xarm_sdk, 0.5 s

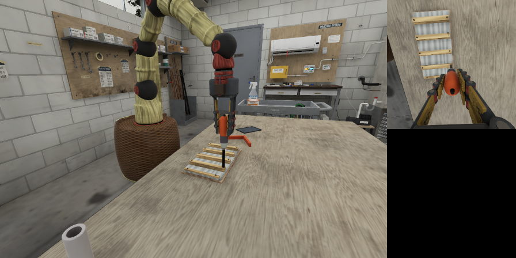R 550 -213 949, 2 0 -100, 100 -8 2, 33. Base. Camera 712 -817 1141, -41 86 -29, 91 42 -3
arm.set_servo_cartesian([550.2, -213.0, 948.8, 178.8, -0.1, 85.4])
arm.set_gripper_position(216)
base.move(0.0, 0.0, 0.0)

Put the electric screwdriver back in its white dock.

arm.set_servo_cartesian([549.5, -212.7, 944.5, 178.9, -0.1, 85.4])
arm.set_gripper_position(154)
